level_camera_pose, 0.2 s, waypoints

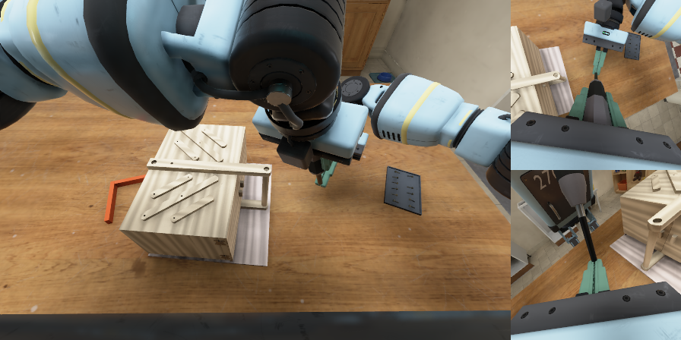R 146 381 272, -40 48 -78, -84 14 52, 1. L 90 245 218, 33 90 30, 84 -14 -52, 29. Base. Camera 541, 0 78 62, 100 0 0
R536595318460548422416514552001 L523561304533590530584486448029 B500500500

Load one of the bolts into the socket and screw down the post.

R536594318460548422416513552000 L523561305533590530584486448000
